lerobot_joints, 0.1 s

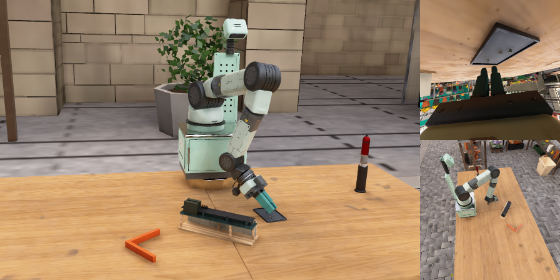R joints -22 66 -11 136 -28 -74 -1, 386 138 40, 55 54 -64, -70 72 0, 10. Camera 1820 -398 693, -94 20 -26, 20 98 3
{"j1.pos": -22.2, "j2.pos": 66.4, "j3.pos": -10.9, "j4.pos": 135.5, "j5.pos": -27.8, "j6.pos": -73.7, "j7.pos": -1.0, "grip.pos": 11}

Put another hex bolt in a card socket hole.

{"j1.pos": -22.0, "j2.pos": 67.4, "j3.pos": -10.6, "j4.pos": 134.9, "j5.pos": -27.6, "j6.pos": -74.1, "j7.pos": -1.2, "grip.pos": 11}
